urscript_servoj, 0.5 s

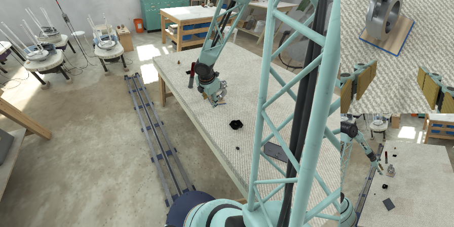R joints -17 33 124 -60 25 122, 715 78 80, 27 -29 -92, -76 -65 -2, 86. Torso joints 10. Base. Head 12 50. Camera 55 226 675, 63 13 -77, 21 -98 0
servoj([-0.2919, 0.5676, 2.1568, -1.0417, 0.4307, 2.1256])
rq_move(130)
set_torso([0.010])
set_base([0.000, 0.000, 0.0000])
set_head([0.2098, 0.8743])

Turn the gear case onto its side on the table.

servoj([-0.1754, 0.4992, 2.2942, -1.1226, 0.4051, 2.2318])
rq_move(100)
